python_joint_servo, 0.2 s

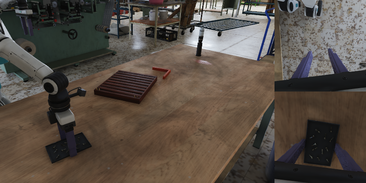R joints 61 98 -107 51 -54 59 -53, 147 -784 13, 0 0 -100, -9 -100 0, 96. L joints 73 65 -56 126 -84 109 -100, 350 280 219, -1 0 -100, -34 94 1, 51. Torso joints 344. Base. Camera -38 -1405 559, 57 67 -47, 76 -65 0
right.servo_j([1.066, 1.719, -1.874, 0.889, -0.935, 1.033, -0.930])
right.gripper.move(0.096)
left.servo_j([1.279, 1.133, -0.981, 2.198, -1.470, 1.911, -1.749])
left.gripper.move(0.051)
torso.move(0.344)
base.move(0.000, 0.000, 0.000)

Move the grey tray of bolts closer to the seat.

right.servo_j([1.065, 1.755, -1.808, 0.924, -0.996, 1.068, -0.900])
right.gripper.move(0.086)
left.servo_j([1.276, 1.138, -0.981, 2.199, -1.470, 1.907, -1.753])
